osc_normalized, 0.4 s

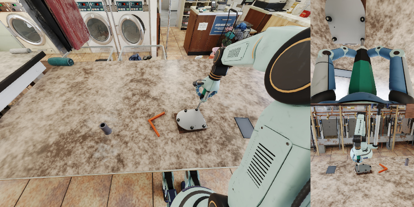R 462 -101 165, -2 3 -100, 91 -42 -4, 29, tips 0 -23 132, 19 9 132, -19 12 131. Base. Camera 57 207 639, 62 -3 -78, -4 -100 0

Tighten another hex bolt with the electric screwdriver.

[0.002, 0.005, -0.023, 0.000, 0.000, 0.000, 0.81, 0.000, 0.000, 0.000, 0.000, 0.000, 0.000, 0.000, 0.000, 0.000, 0.000, 0.000, 0.000]
